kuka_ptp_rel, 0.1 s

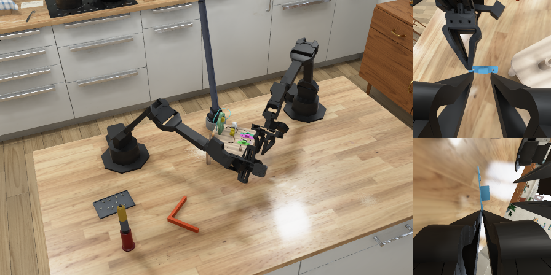R joints 37 42 68 62 59 -20, 443 15 98, -17 81 -56, -39 46 80, 0. L joints 53 17 94 -5 32 -18, 394 35 129, 40 -46 -79, -91 -32 -27, 25. Camera 1589 -671 1310, -73 28 -63, 37 93 -1

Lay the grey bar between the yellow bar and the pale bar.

R: PTP_REL {A1 0.13, A2 0.00, A3 -0.15, A4 -0.14, A5 0.00, A6 0.61}
R: GRIP(0.5)
L: GRIP(24.8)
